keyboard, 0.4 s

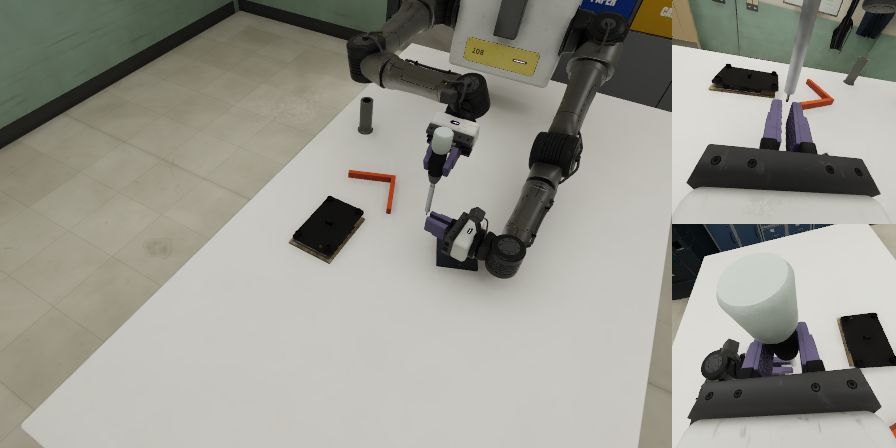R 207 608 710, -46 42 -78, -86 0 51, 31. L 220 771 698, -81 1 58, 58 0 81, 10. Base. Camera 865, 0 74 67, 100 0 0

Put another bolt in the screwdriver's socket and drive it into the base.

R> a61 f7 s1 x31 L> d9 f4 s6 k13 l18
